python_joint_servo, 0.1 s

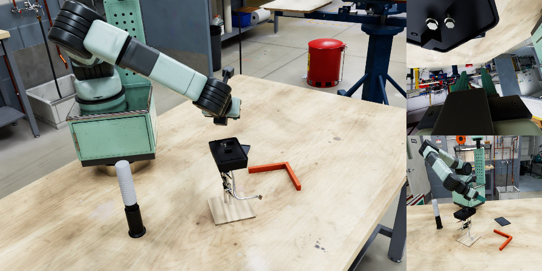R joints -6 60 56 100 3 60 69, 196 363 242, -76 22 -61, -30 -95 2, 32. Camera 1174 269 727, -87 2 -49, 7 99 -9
arm.servo_j([-0.108, 1.048, 0.978, 1.746, 0.044, 1.050, 1.208])
arm.gripper.move(0.032)

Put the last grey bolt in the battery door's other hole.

arm.servo_j([-0.227, 1.050, 0.948, 1.671, -0.051, 1.167, 1.168])
